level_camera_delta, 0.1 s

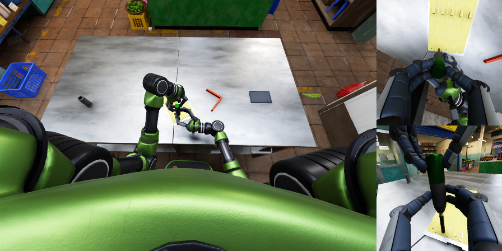R -53 689 349, -73 -2 68, 68 1 73, 23, tips 0 -21 145, 12 19 146, -12 19 146. L -58 629 354, 0 100 0, 89 0 46, 19, tips 0 18 142, 12 -19 144, -12 -18 144. Base. Camera 1577, 0 93 36, 100 0 0

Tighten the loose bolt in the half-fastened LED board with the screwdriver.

R501500500500500500485t500521491i500483493m500484494 L500500500500500500485t500475488i500521492m500519493 B500500500
